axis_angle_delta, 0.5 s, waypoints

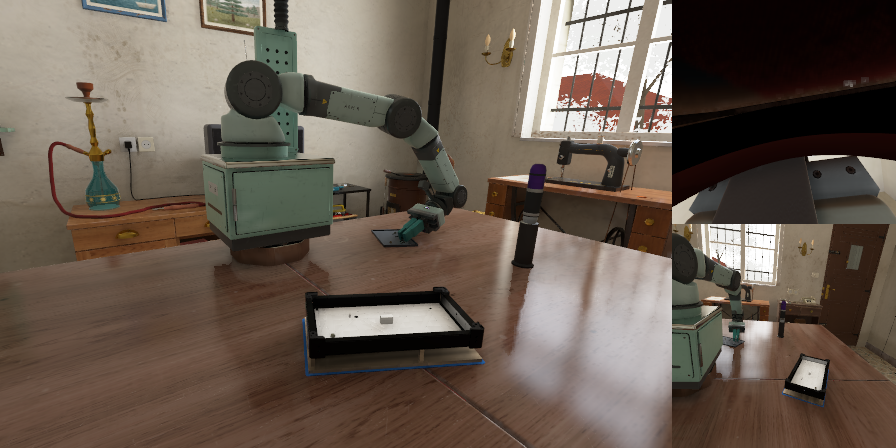R 111 356 21, 8 -91 -40, 100 9 -1, 7. Camera 793 -322 307, -81 53 -27, 54 84 2

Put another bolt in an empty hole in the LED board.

position: 0.3 -0.2 1.2; rotation: 0.91 0.04 -0.42 0.6; gripper: 0.4
